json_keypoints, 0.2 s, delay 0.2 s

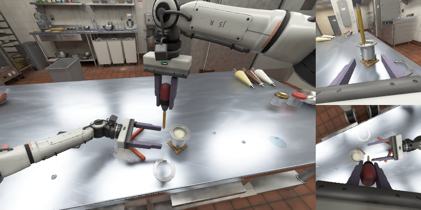R 501 -25 244, 1 0 -100, 38 93 1, 36. L 497 -3 63, 0 -98 -20, -100 0 1, 86. Base. Head 0 37. Camera 157 1 501, 79 0 -61, 0 -100 0
{"right": {"points": [499.5, -25.5, 363.9, 490.5, -51.0, 243.8, 511.4, 0.6, 244.1]}, "left": {"points": [497.2, 114.2, 86.8, 444.1, -3.3, 63.0, 549.7, -3.4, 62.4]}, "base": [0.0, 0.0, 0.000], "head": [0.000, 0.652]}

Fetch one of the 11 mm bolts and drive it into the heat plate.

{"right": {"points": [509.3, -83.5, 360.2, 502.6, -102.4, 239.7, 523.5, -61.8, 240.8]}, "left": {"points": [498.3, 65.6, 86.1, 445.5, -52.3, 63.9, 551.1, -52.4, 64.2]}}
